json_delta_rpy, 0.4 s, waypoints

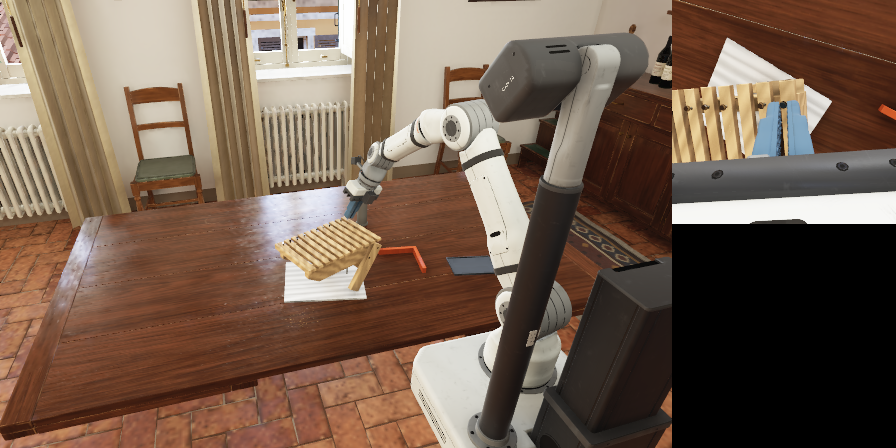R 671 199 189, 21 36 -91, 38 -89 -26, 6. Base. Camera -505 575 874, 83 -23 -50, -27 -96 0

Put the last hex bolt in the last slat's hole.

{"arm": {"position": {"x": 0.4, "y": -0.2, "z": 2.3}, "rotation": {"roll": 0.0, "pitch": 0.1, "yaw": 0.0}, "grip": 0.00}, "base": {"forward": 0.0, "left": 0.1, "turn_left": 0.0}}
